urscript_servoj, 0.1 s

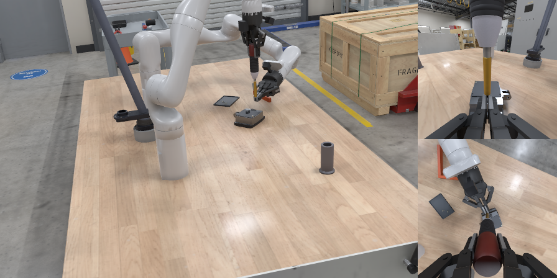R joints 35 32 -15 70 8 79 -28, 443 29 274, -1 -1 -100, 36 -93 0, 33. L joints -16 92 -64 61 3 86 113, 459 45 81, -69 -67 -25, -70 72 0, 2. Camera -45 -1741 753, 14 90 -41, 98 -20 -9
servoj([0.6094, 0.5665, -0.2568, 1.2139, 0.1392, 1.3852, -0.4893]) # right
rq_move(155) # right
servoj([-0.2782, 1.6052, -1.1198, 1.0700, 0.0546, 1.5071, 1.9776]) # left
rq_move(249) # left

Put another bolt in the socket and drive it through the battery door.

servoj([0.5936, 0.5697, -0.2838, 1.2126, 0.1547, 1.3874, -0.3817]) # right
rq_move(184) # right
servoj([-0.2782, 1.6059, -1.1209, 1.0692, 0.0527, 1.5099, 1.9776]) # left
rq_move(254) # left
